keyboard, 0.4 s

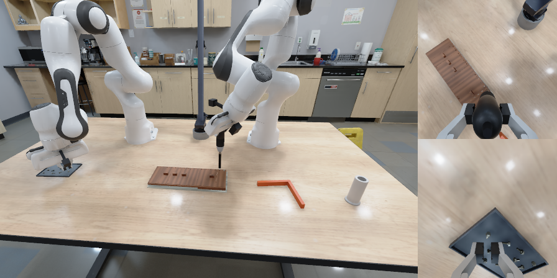R -641 506 719, 0 100 0, -71 0 -70, 9. L 43 323 688, -38 84 38, 70 0 71, 33. Camera 532, -1 46 89, 100 1 0

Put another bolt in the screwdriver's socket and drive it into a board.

R> f8 L> a1 f4 s1 x32
